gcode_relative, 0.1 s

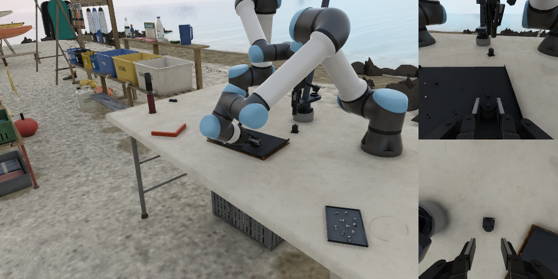R 159 70 114, 0 -1 -100, 87 50 0, 43. L 459 99 63, -86 -12 -51, -14 99 1, 26. Camera 1263 898 590, -54 -73 -41, -79 61 -6

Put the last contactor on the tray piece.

T1 G91 G1 X0.2 Y-0.2 Z-1.3 A0.0 B-0.3 C0.2 S43.3
T2 G91 G1 X-0.1 Y0.0 Z-1.9 A0.0 B0.0 C0.0 S16.2
